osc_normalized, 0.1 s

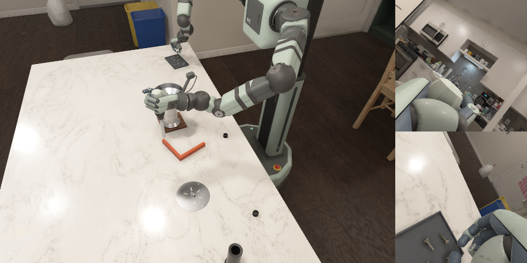R 395 -400 818, -4 -5 -100, 41 -91 3, 4, tips 15 28 90, 15 51 92, 6 37 62, -9 34 55. L 670 317 1082, 80 -58 15, -56 -81 -17, 0, tips 30 -50 88, 17 -31 65, 5 -30 63, -8 -26 60. Base. Camera 706 1055 1613, -21 -68 -70, -96 29 -1

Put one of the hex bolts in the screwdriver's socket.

[-0.001, 0.002, 0.002, 0.000, 0.000, 0.000, 0.92, 0.000, 0.000, 0.000, 0.000, 0.000, 0.000, 0.000, 0.000, 0.000, 0.000, 0.000, 0.000, -0.001, 0.003, 0.000, 0.000, 0.000, 0.000, 1.00, 0.000, 0.000, 0.000, 0.000, 0.000, 0.006, 0.000, 0.000, 0.000, 0.000, 0.000, 0.000, 0.009, -0.045, 0.000]
